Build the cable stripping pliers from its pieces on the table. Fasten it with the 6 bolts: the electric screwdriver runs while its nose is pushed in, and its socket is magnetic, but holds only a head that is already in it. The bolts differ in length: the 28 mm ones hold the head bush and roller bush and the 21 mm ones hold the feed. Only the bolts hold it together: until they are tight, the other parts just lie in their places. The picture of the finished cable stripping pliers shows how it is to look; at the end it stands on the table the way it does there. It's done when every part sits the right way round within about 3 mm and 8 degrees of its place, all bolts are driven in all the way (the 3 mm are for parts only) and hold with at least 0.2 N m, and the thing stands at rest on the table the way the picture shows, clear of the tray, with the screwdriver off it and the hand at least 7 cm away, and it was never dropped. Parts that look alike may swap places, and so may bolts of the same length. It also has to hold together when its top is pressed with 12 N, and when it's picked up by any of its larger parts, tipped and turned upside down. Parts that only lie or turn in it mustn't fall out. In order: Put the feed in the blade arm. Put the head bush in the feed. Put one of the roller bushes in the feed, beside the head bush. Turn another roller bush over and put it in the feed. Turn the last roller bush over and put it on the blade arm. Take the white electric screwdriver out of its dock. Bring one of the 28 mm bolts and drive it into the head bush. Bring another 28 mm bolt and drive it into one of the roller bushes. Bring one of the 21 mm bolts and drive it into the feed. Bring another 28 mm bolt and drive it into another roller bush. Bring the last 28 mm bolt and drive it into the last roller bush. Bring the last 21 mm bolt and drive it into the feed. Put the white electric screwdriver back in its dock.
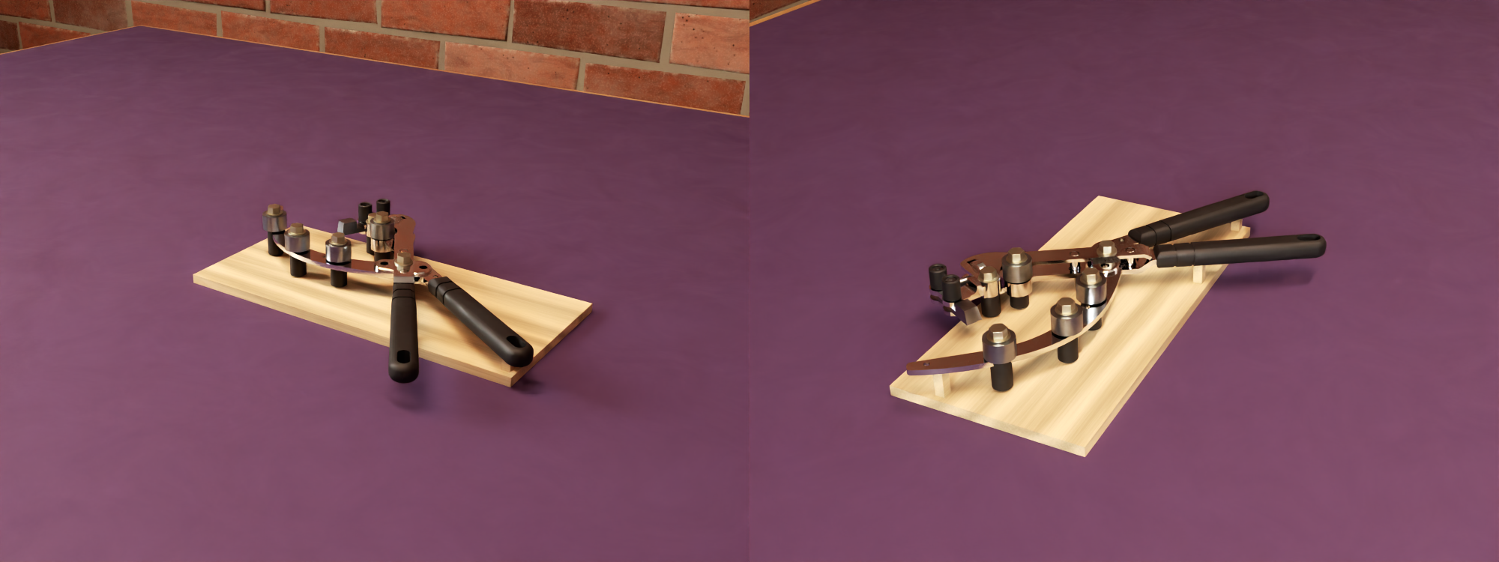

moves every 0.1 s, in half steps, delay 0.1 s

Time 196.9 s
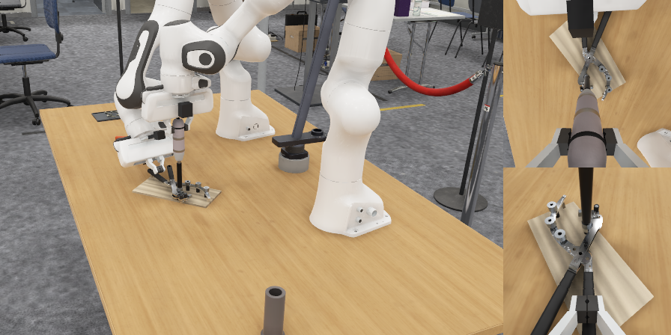C524 R437682636545567441420501440001e460549707 L454641614500600500582499557032e553528595

L503512499
hold
hold
hold
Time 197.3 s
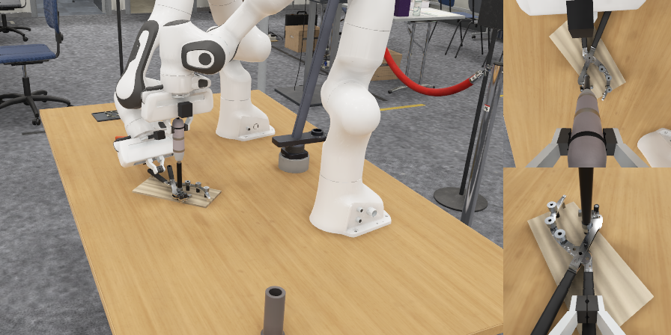C524 R437682636545567441420501440001e460549707 L454641614501600500582499557032e553528595

hold
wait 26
R500502500
R500504500
R500504500 L503508499
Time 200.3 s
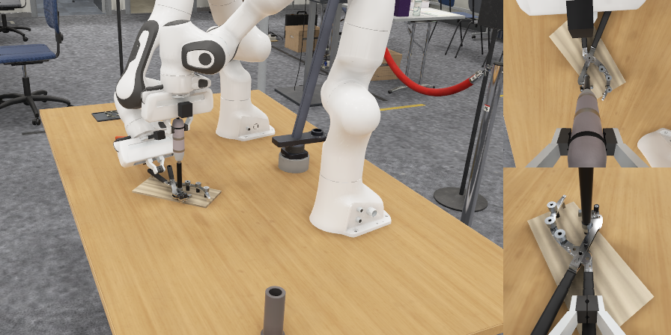C524 R437682636545567441420501440001e460549706 L454641614501600500582499557032e553528595

R500504500 L503506499
L503504499
R500504500 L500502500
L500500500
